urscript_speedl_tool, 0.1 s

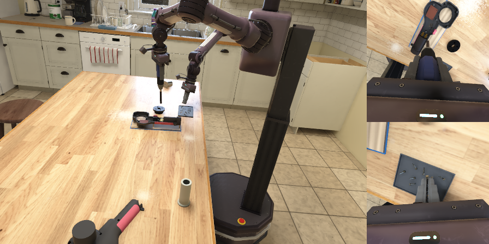R 69 669 1478, -18 95 -25, -39 17 90, 2. L -78 427 1236, 6 99 9, -46 -5 89, 32. Base. Camera 725, 4 48 87, 100 -9 0

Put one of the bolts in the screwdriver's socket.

speedl(in_tool([0.117, -0.045, 0.022, 0.56, 1.14, -0.61]), a=5) # right
rq_move(255) # right
speedl(in_tool([-0.072, 0.117, 0.025, -0.24, -0.22, 1.69]), a=5) # left
rq_move(255) # left
set_base([0.000, 0.000, 0.00])
